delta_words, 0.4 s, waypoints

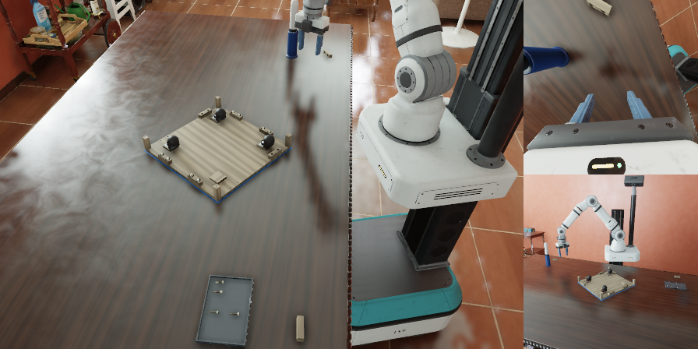R 174 680 1395, 0 100 0, 81 0 -59, 60. Base. Camera 776, 0 68 73, 100 0 0

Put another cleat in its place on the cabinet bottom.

R right 48 down 21 away 82 cw 16 B500500500
